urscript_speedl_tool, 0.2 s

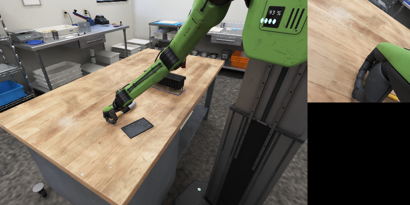R -242 607 737, -5 100 -3, -80 -2 60, 0, tips 18 38 106, 19 51 107, 7 45 64, -10 42 57. Base. Camera 606, 0 54 84, 100 0 0

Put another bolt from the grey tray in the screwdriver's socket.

speedl(in_tool([0.016, -0.004, 0.001, -0.02, 0.06, 0.00]), a=5)
rq_move(255)
set_thumb([0.000, 0.000, 0.000])
set_index([0.000, 0.000, 0.000])
set_middle([0.000, 0.000, 0.000])
set_ring([0.000, 0.000, 0.000])
set_base([0.000, 0.000, 0.00])
